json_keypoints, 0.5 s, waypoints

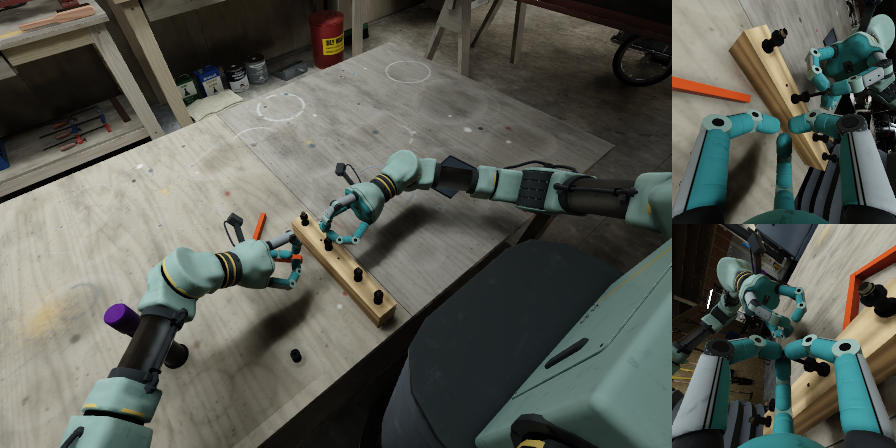R 504 36 118, -1 99 -12, 0 -12 -99, 5, tips 0 -11 132, 9 4 131, -10 4 132. L 508 108 94, 5 -81 -59, 4 -59 81, 12, tips 0 14 133, 12 -7 132, -12 -7 132. Base. Camera 151 245 661, 51 -35 -78, -61 -79 -5
{"right": {"points": [505.4, -82.6, 132.8, 504.0, 38.0, 130.4, 503.9, 34.9, 105.5], "thumb": [0.0, -11.0, 131.5], "index": [9.1, 4.4, 131.5], "middle": [-9.6, 4.4, 131.6]}, "left": {"points": [502.0, 204.8, 164.3, 508.9, 98.5, 106.9, 507.7, 117.1, 81.1], "thumb": [0.0, 14.0, 132.6], "index": [12.1, -6.9, 132.1], "middle": [-12.2, -6.6, 132.1]}, "base": [0.0, 0.0, 0.000]}

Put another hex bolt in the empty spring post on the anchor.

{"right": {"points": [504.6, -82.0, 127.2, 503.3, 38.3, 121.7, 503.7, 35.8, 101.9], "thumb": [0.0, -6.1, 128.6], "index": [6.1, 1.3, 129.5], "middle": [-6.7, 0.5, 128.8]}, "left": {"points": [502.1, 204.6, 164.3, 508.9, 98.3, 106.9, 507.8, 116.9, 81.1], "thumb": [0.0, 13.6, 132.2], "index": [12.3, -7.0, 132.3], "middle": [-12.4, -6.8, 132.3]}}
